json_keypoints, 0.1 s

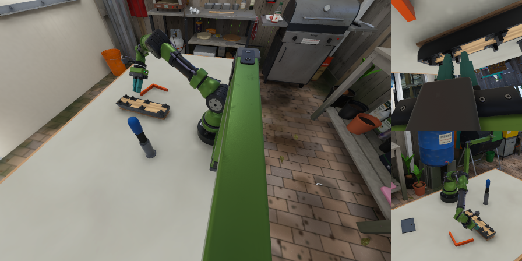R 486 -142 82, 6 68 -73, -97 22 13, 16. Camera -3 427 540, 14 -60 -78, -97 -23 0
{"arm": {"points": [479.6, -223.3, 170.0, 503.4, -145.5, 80.1, 469.0, -137.7, 84.7]}}

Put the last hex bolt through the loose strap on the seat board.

{"arm": {"points": [460.4, -237.2, 176.1, 482.4, -165.8, 80.5, 450.9, -152.3, 89.9]}}
